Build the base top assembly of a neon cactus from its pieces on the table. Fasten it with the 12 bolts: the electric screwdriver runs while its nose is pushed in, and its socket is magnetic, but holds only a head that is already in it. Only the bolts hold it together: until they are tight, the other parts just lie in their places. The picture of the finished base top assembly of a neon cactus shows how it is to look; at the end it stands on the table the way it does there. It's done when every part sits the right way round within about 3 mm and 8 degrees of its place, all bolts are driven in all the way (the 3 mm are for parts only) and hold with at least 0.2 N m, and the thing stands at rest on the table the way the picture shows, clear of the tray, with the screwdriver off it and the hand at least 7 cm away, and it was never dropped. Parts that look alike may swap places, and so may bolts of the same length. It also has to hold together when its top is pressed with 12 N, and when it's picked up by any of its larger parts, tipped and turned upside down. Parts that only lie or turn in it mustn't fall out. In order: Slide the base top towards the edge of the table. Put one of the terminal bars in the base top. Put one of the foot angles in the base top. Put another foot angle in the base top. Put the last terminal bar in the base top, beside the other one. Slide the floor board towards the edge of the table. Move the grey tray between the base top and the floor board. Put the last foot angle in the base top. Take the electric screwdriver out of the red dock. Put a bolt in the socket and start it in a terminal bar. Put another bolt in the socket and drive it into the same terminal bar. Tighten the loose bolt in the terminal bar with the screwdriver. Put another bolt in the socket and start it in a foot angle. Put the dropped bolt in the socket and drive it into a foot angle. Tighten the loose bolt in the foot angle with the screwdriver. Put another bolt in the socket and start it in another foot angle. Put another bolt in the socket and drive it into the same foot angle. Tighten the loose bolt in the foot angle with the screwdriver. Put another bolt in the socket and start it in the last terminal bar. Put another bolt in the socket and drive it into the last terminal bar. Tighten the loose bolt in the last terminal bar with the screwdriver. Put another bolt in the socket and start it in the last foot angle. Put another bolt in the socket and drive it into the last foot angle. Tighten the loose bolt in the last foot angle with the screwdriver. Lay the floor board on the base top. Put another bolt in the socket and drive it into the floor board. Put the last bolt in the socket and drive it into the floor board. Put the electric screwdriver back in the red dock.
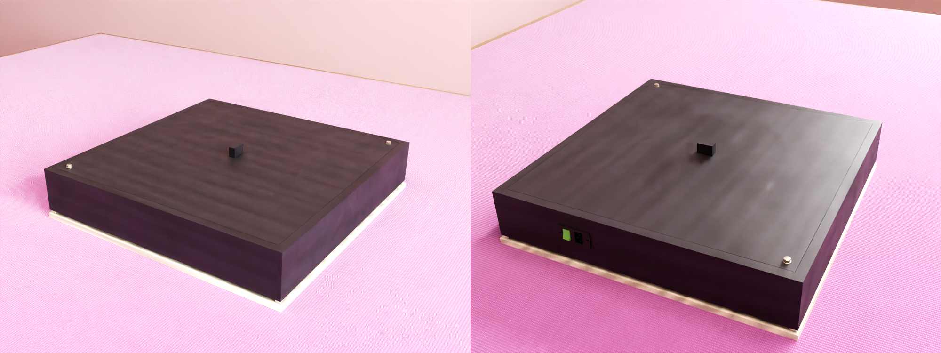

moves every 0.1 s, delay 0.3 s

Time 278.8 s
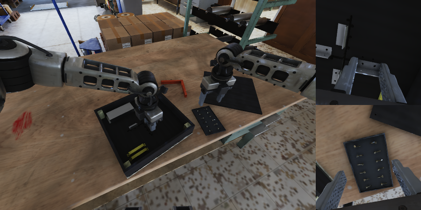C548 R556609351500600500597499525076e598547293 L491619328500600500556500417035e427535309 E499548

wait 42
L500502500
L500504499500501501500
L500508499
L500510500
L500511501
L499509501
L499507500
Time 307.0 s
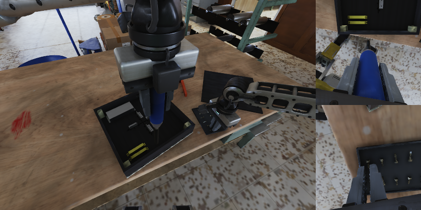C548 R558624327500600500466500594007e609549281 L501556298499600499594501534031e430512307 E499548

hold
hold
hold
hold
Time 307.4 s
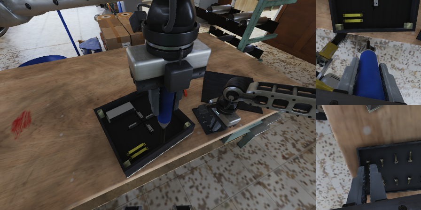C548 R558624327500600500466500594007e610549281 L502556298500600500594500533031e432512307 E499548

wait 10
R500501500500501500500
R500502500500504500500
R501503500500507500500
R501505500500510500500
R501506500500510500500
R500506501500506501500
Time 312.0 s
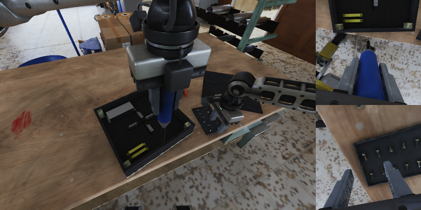C548 R560617328500600500481500598050e611547279 L502556298500600500594500533031e432512307 E499548

hold
hold
hold
hold
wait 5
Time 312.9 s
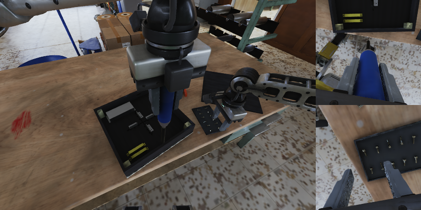C548 R561616328500600500481500598050e612546279 L502556298500600500594500533031e432512307 E499548

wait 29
R500500500500500500490
R499502500500498500500
R498505499500496500460
R496511499500493500468
R495516499500490500500
R496516499500490500500
R498513500500493500500
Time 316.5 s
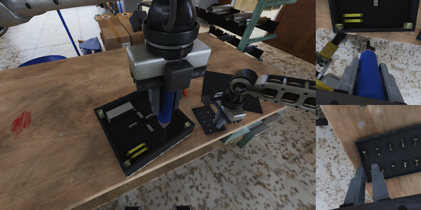C548 R560620328500600500473500596007e611547280 L502556298500600500594500533031e432512307 E499548

R499508500
hold
hold
hold
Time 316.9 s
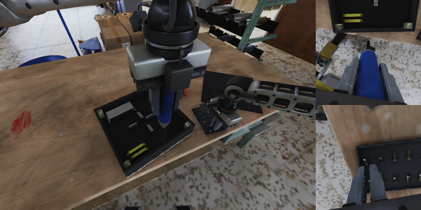C548 R559624328500600500465500594007e610549281 L502556298500600500594500533031e432512307 E499548

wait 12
R500502500
R500504500
R499506499
R499506500
R499504501
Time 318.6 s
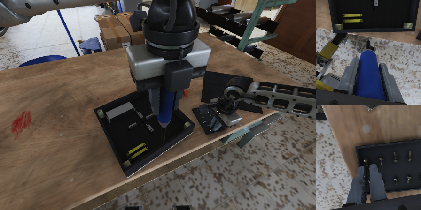C548 R559625328500600500465500594007e610550281 L502556298500600500594500533031e432512307 E499548

R499502502
R499501502
hold
R499502502
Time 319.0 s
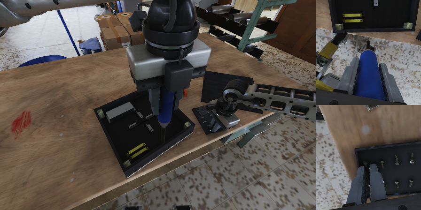C548 R559627328500600500465500594007e609551281 L502556298500600500594500533031e432512307 E499548

R499503502
R499504502
R499505502501500500503
R499505502501500500503
R500505500500500500495
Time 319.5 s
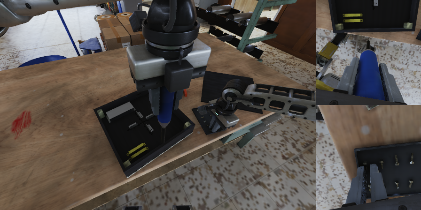C548 R559627328500600499465501594008e609551282 L502556298500600500594500533031e432512307 E499548

hold
hold
hold
hold
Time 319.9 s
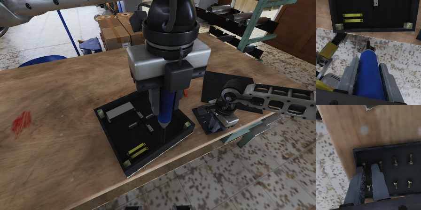C548 R559627328501600498465502594005e609551282 L502556298500600500594500533031e432512307 E499548

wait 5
R499505503502500501505
hold
hold
hold
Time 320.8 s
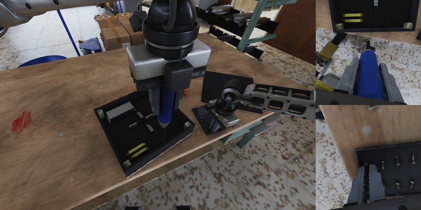C548 R558627329500600499465501594011e609551282 L502556298500600500594500533031e432512307 E499548

R500504501
R500502500
R500499501
R500494501
R501486502501500500529
R503479502
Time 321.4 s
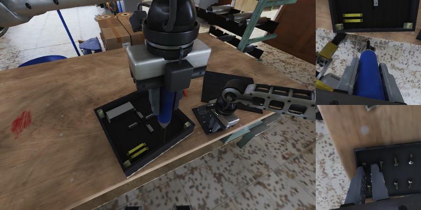C548 R558627328500600499465501594010e609551281 L502556298500600500594500533031e432512307 E499548

R504479502500500500520
R504483501
R503489501
hold
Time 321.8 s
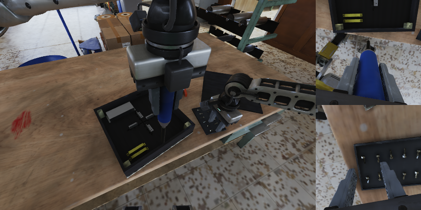C548 R559619329500600500465500594050e610548281 L502556298500600500594500533031e432512307 E499548

hold
hold
hold
hold
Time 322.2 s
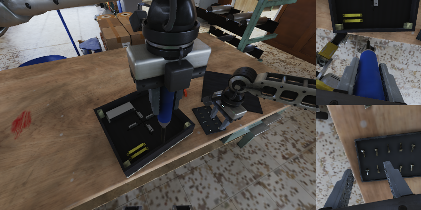C548 R560617329500600500465500594050e611547280 L502556298500600500594500533031e432512307 E499548

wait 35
R500500500500500500489
R499502499
R498505497500500500466
R497511496
R496516496
R497516497
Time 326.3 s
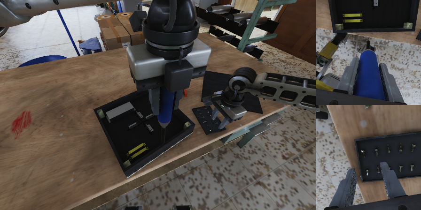C548 R560617329500600500465500594025e611547280 L502556298500600500594500533031e432512307 E499548

R499511499
R500506499
R500503500
hold
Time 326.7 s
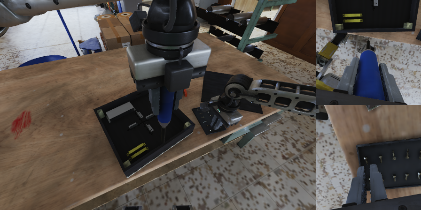C548 R559623328500600500465500594007e610550280 L502556298500600500594500533031e432512307 E499548

hold
hold
hold
hold
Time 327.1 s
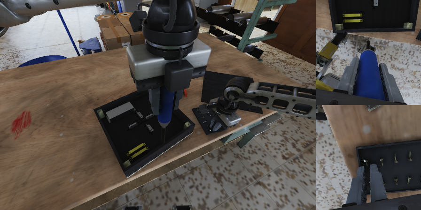C548 R559624328500600500465500594007e610550281 L502556298500600500594500533031e432512307 E499548

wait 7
R500501500500500500503
R500503500
R499505501
R499506502
R499505502
R499502501
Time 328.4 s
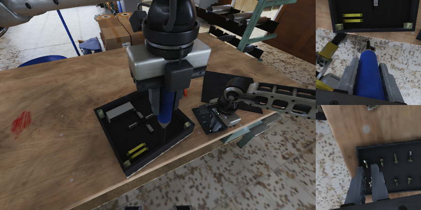C548 R559625328500600500465500594010e609550281 L502556298500600500594500533031e432512307 E499548

R499500501
R499500501
R499501501
R500502500
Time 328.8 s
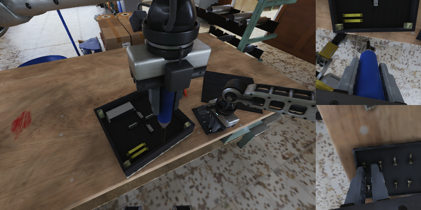C548 R558627329500600500465500594010e609551281 L502556298500600500594500533031e432512307 E499548

R500503500
R500504500
R501505500
R501505499
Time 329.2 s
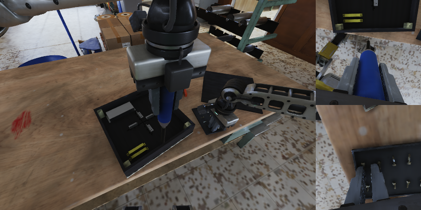C548 R558627329500600500465500594011e609551282 L502556298500600500594500533031e432512307 E499548

R501505498500501499496
hold
hold
hold
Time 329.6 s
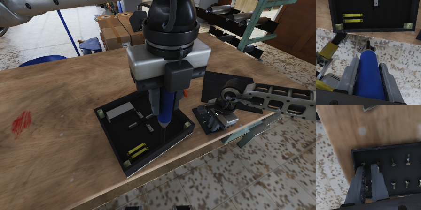C548 R558627329500600500465500594003e609551282 L502556298500600500594500533031e432512307 E499548

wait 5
R500505498499499500507
hold
hold
hold
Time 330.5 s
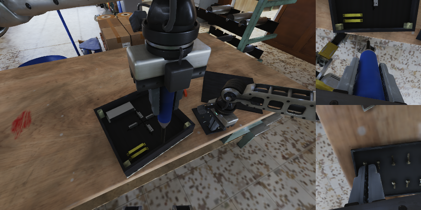C548 R558627329500600501465500594007e608551282 L502556298500600500594500533031e432512307 E499548

hold
R501503498
R501501498
R501496499
R501490500500501500529
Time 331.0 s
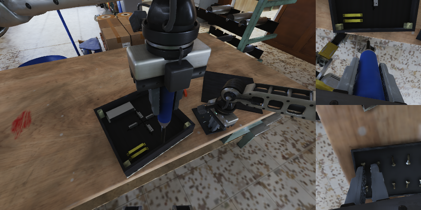C548 R558627329500600500465500594010e608551282 L502556298500600500594500533031e432512307 E499548

R502483501
R504479501500500500523
R504480502
R504485501
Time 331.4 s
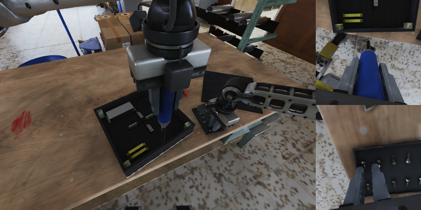C548 R559624329500600500466500594039e609550281 L502556298500600500594500533031e432512307 E499548

R502492501
hold
hold
hold
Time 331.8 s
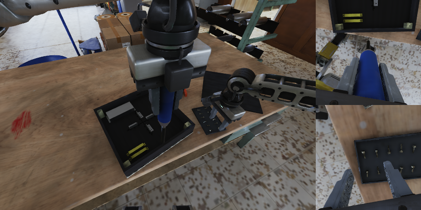C548 R560616329500600500465500594050e611547280 L502556298500600500594500533031e432512307 E499548

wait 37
R500502499500500500490
R499505498
R497510497500500500468
R495515496e497503502
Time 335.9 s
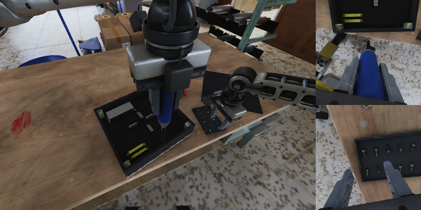C548 R560617329500600500465500594050e611547280 L502556298500600500594500533031e432512307 E499548

R496516496
R498513498
R500508499
hold
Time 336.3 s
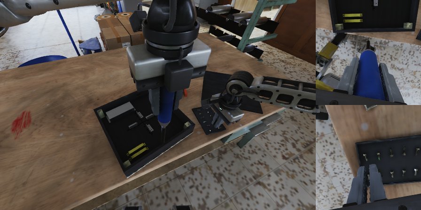C548 R559622328500600500465500594006e610549281 L502556298500600500594500533031e432512307 E499548

hold
hold
R500500500
hold
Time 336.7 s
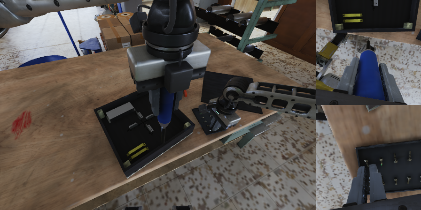C548 R558625328500600500465500594006e609550281 L502556298500600500594500533031e432513307 E499548

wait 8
R500502500
R500505500
R500506500
R500505500
R499503501
R499502502
hold
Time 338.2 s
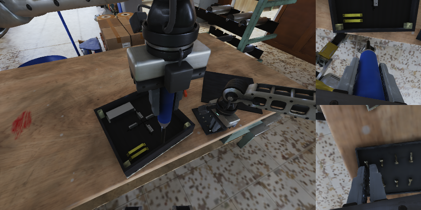C548 R559627328500600500465500594006e609551281 L502556298500600500594500533031e432513307 E499548

hold
R500501500
R500503500
R500503500
